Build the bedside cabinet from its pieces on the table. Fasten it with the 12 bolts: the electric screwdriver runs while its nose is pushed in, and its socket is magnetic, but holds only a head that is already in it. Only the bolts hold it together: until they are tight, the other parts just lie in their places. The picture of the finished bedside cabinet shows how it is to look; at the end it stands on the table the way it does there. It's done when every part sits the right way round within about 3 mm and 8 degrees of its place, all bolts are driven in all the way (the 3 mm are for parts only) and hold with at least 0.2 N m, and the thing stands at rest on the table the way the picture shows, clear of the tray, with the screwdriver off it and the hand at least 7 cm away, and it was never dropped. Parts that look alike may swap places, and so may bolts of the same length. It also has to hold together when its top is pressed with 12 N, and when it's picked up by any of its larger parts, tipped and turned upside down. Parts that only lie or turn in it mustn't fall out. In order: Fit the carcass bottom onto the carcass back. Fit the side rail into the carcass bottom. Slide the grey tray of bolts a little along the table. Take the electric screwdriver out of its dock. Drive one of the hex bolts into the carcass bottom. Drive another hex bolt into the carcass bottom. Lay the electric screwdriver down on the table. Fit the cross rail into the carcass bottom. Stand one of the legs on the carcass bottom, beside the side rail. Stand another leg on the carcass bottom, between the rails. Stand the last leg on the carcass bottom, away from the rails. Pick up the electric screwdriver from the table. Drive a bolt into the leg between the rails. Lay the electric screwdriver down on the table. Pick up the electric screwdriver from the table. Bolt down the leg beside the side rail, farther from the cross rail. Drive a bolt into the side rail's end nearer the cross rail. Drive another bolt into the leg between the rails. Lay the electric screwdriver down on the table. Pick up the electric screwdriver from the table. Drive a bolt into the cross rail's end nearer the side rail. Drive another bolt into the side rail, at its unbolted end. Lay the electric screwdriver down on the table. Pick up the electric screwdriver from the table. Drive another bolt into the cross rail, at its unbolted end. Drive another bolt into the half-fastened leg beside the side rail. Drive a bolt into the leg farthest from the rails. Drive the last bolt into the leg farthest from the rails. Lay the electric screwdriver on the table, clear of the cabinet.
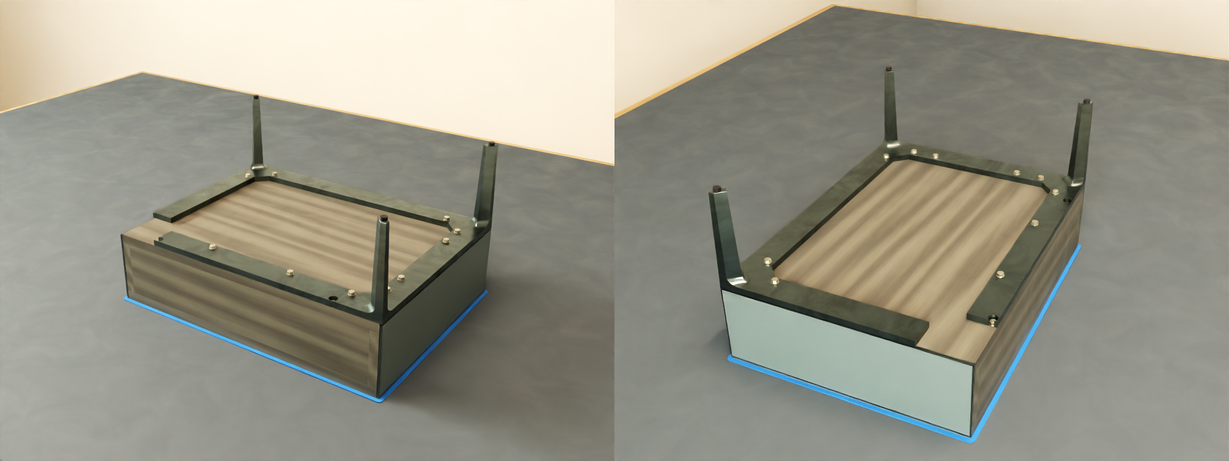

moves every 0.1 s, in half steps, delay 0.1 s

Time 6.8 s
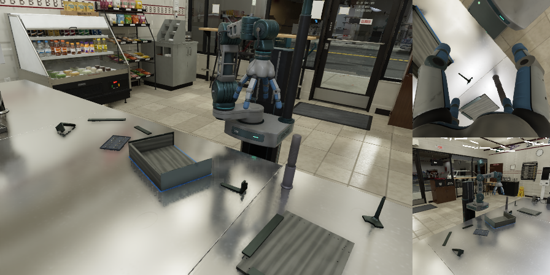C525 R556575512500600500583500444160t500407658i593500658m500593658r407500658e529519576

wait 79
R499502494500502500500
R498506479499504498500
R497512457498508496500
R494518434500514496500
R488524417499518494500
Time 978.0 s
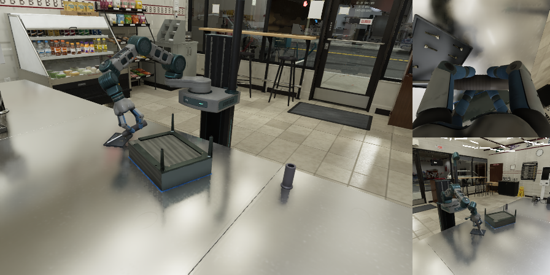C525 R419635565544590496587456476041t500470655i530500654m500530655r471500655e416541620

R506490508i474490486m494478490r531491483
R508486512499500503500t499518492i474490486m494478490r531491483
R510484515497500504500t499518492i474490486m494478490r531491483
R512482519497500504500t499518492i474490486m494478490r531491483
R510486520t499517492i474490486m494478490r531491483
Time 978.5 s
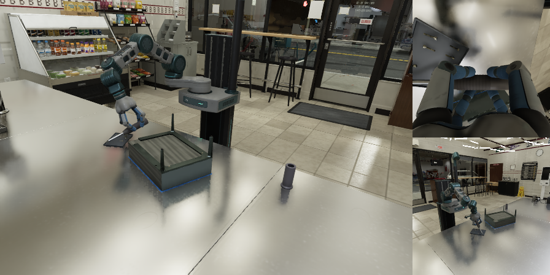C525 R420632568543590495587458476041t500470655i530500654m500530655r470500655e419536624

R509488518499500503500i474490487m494478490r531491483
R508492516497500504500i474490486m494478490r531491483
R506496513t499517493i474490486m494478490r531491483
Rt499517493i474490486m494478490r531491483
R500498500t499517493i474490487m494478490r531491483
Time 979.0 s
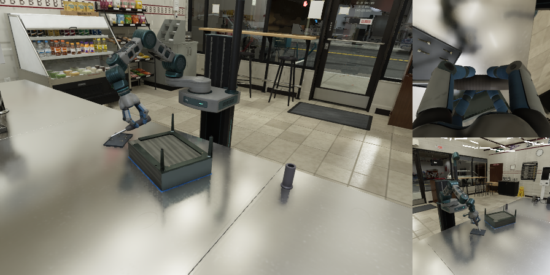C525 R423631572541591494588459477041t500470655i530500654m500530655r470500655e421533628

Rt499518492i474490486m494478490r531491483
Rt499518492i474490486m494478490r531491483
Rt499517492i474490486m494478490r530491483
Ri474490487m494478490r530491483
Rt499518492i474490486m494478490r530491483
Rt499517492i474490486m494478490r531491483
Rt499517493i474490486m494478490r531491483
Rt499517493i474490487m494478490r530491483
Ri474490487m494478490r530491483
Rt499518492i474490486m494478490r530491483
Rt499518492i474490486m494478490r530491483
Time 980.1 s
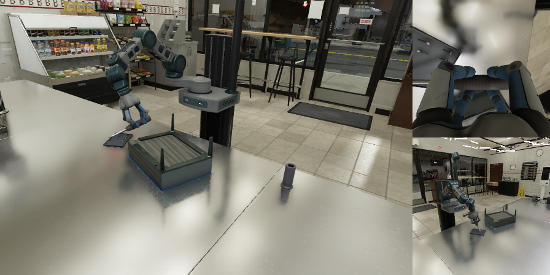C525 R422630572541591494588459477041t500470655i530500654m500530655r470500655e421533628

Rt499518492i474490486m494478490r530491483
Rt499517492i474490486m494478490r530491483
Rt499517492i474490486m494478490r530491483
Rt499518492i474490486m494478490r530490483
Rt499517492i474490486m494478490r530490483
Rt499517493i474490487m494478490r530490483
Rt499517493i474490487m494478490r530490483
Rt499517492i474490486m494479490r530490483
Rt499518492i474490486m494479490r530490483
Rt499518492i474490486m494479490r530490483
Rt499518492i474490486m494479490r530490483
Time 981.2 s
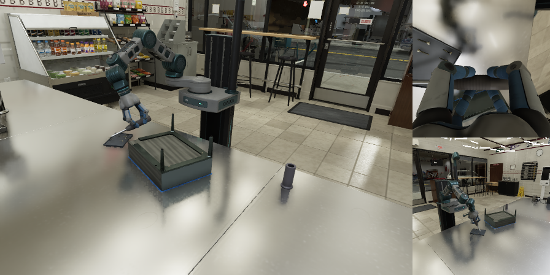C525 R422630572541591494588459477041t500470655i530500654m500530655r470500655e421533628

Rt499517492i474490486m494479490r530490483
Rt499517492i474490486m494479490r530490483
Rt499518492i474490486m494479490r530490483
Rt499517492i474490486m494479490r530490483
Rt499517493i474490487m494479490r530490483
Rt499517493i474490487m494479490r530490483
Rt499517492i474490486m494479490r530490483
Rt499518492i474490486m494479490r530490483
